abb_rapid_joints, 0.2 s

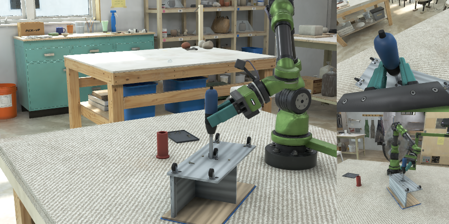R joints 2 12 49 122 -105 76 -79, 408 140 235, 79 -38 -48, -43 -90 0, 32. Camera 1087 1149 540, -46 -85 -23, -88 48 -2
MoveAbsJ [2.1,11.6,49.4,122.4,-105.3,75.9,-78.9], vmax, fine, tool0;
g_MoveTo 32.4;

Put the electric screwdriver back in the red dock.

MoveAbsJ [2.3,11.9,49.3,122.7,-105.1,75.4,-78.5], vmax, fine, tool0;
g_MoveTo 22.6;
